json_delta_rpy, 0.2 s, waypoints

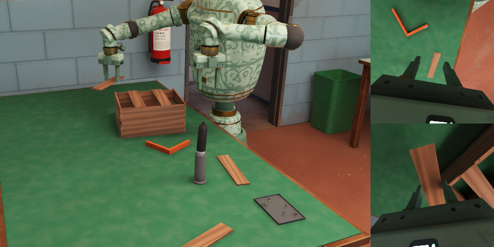R 520 -221 185, -1 0 -100, -57 82 1, 46. L 398 339 277, 0 0 -100, -93 36 0, 57. Base. Camera 1393 1532 741, -56 -74 -37, -81 59 2

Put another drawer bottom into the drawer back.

{"right": {"position": {"x": 6.3, "y": 51.4, "z": 2.5}, "rotation": {"roll": 0.0, "pitch": 0.0, "yaw": 12.5}, "grip": 0.37}, "left": {"position": {"x": 0.0, "y": 0.1, "z": 0.0}, "rotation": {"roll": -0.1, "pitch": 0.0, "yaw": 0.1}}, "base": {"forward": 0.0, "left": 0.1, "turn_left": 0.0}}
